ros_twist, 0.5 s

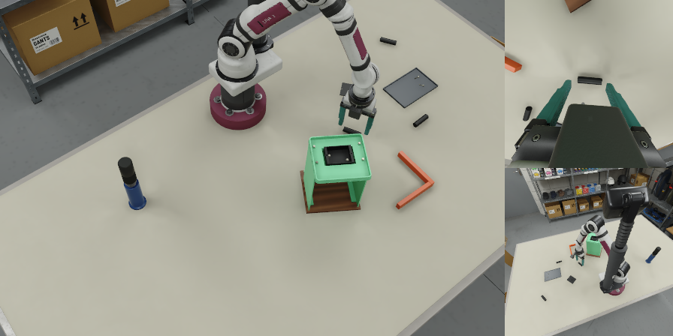R 284 209 803, -5 9 -99, -89 -46 0, 68. Camera 899 -643 2135, -43 33 -84, 61 79 0

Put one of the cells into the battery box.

twist: {linear: {x: -0.003, y: 0.000, z: -0.036}, angular: {x: 0.00, y: 0.00, z: 0.00}}
gripper: {position: 0.068}
